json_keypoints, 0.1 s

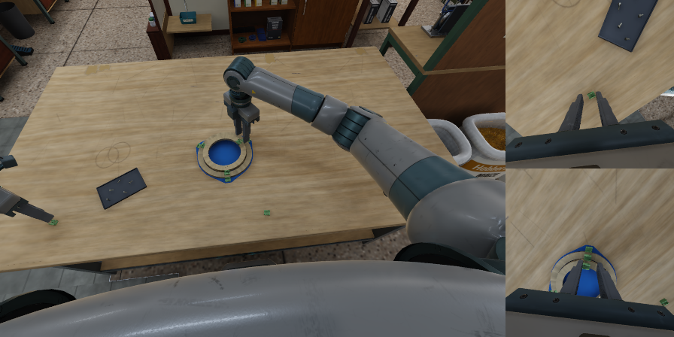R 637 -26 67, 1 1 -100, -84 -55 -1, 34. L 406 613 53, -1 0 -100, -50 -87 1, 32. Camera 122 -4 700, 50 -6 -86, -11 -99 0
{"right": {"points": [635.4, -27.2, 187.0, 659.2, -11.2, 67.4, 614.0, -40.7, 66.6]}, "left": {"points": [406.8, 613.5, 173.1, 392.6, 590.8, 53.3, 418.6, 635.8, 53.0]}}

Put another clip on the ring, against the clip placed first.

{"right": {"points": [606.2, -62.3, 221.9, 630.3, -41.0, 103.2, 583.9, -68.3, 101.1]}, "left": {"points": [408.0, 612.6, 151.3, 401.0, 586.7, 31.5, 413.6, 637.2, 31.1]}}
